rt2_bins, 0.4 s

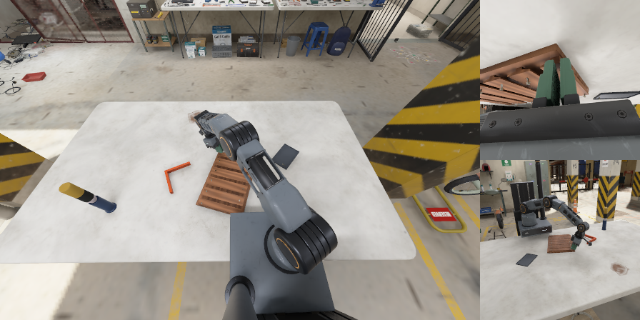R 540 257 39, -22 -30 -93, 85 -53 -3, 6. Base. Camera 11 165 733, 55 -2 -83, -3 -100 0

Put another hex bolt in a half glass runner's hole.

0 128 128 125 128 128 128 255 128 128 128
